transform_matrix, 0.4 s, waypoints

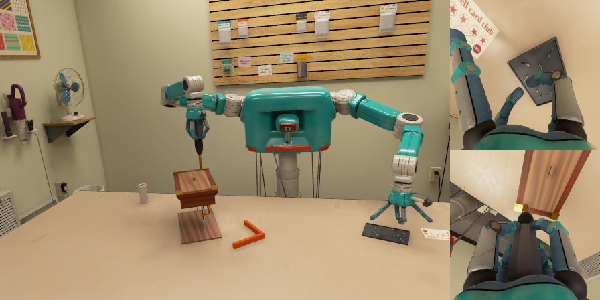R 401 -367 350, -2 0 -100, -18 -98 0, 25, tips 0 -19 122, 20 0 122, 0 19 123, -18 0 123. L 530 390 46, 0 0 -100, 100 -7 0, 12, tips 0 13 111, 96 0 108, 0 -13 111, -92 0 112. Base. Camera 1654 -11 643, -95 -19 -27, -17 98 -7
right matrix: 0.984 -0.175 -0.022 0.401 -0.175 -0.985 0.002 -0.367 -0.022 0.002 -1.000 0.350; gripper: 0.025; thumb: 0.000 -0.019 0.122; index: 0.020 0.000 0.122; middle: 0.000 0.019 0.123; ring: -0.018 0.000 0.123
left matrix: 0.071 0.997 0.002 0.530 0.997 -0.071 -0.002 0.390 -0.002 0.002 -1.000 0.046; gripper: 0.012; thumb: 0.000 0.013 0.111; index: 0.096 0.000 0.108; middle: 0.000 -0.013 0.111; ring: -0.092 0.000 0.112
base: 0.000 0.000 0.000

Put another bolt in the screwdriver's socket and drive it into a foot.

right matrix: 0.984 -0.176 -0.027 0.401 -0.176 -0.984 0.002 -0.368 -0.027 0.002 -1.000 0.346; gripper: 0.010; thumb: 0.001 0.005 0.108; index: -0.014 -0.002 0.098; middle: 0.004 -0.016 0.097; ring: 0.012 -0.002 0.103
left matrix: 0.071 0.997 0.002 0.530 0.997 -0.071 -0.001 0.390 -0.001 0.002 -1.000 0.046; thumb: 0.000 0.013 0.112; index: 0.096 0.000 0.109; middle: 0.000 -0.012 0.111; ring: -0.096 0.000 0.108
